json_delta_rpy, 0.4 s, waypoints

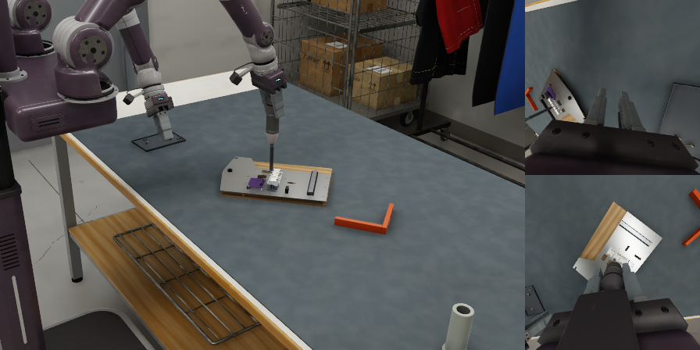R 574 -201 223, 26 -1 -97, -2 -100 1, 36. L 400 103 76, -1 -50 -87, 11 86 -50, 24. Base. Camera -430 -1482 845, 54 71 -45, 80 -59 2

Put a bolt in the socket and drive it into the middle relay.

{"right": {"position": {"x": -0.4, "y": 0.5, "z": 0.3}, "rotation": {"roll": 0.5, "pitch": 0.2, "yaw": 0.0}, "grip": 0.28}, "left": {"position": {"x": -3.2, "y": 21.0, "z": 0.0}, "rotation": {"roll": 6.8, "pitch": -9.5, "yaw": -25.7}}, "base": {"forward": 0.0, "left": 0.3, "turn_left": 0.0}}
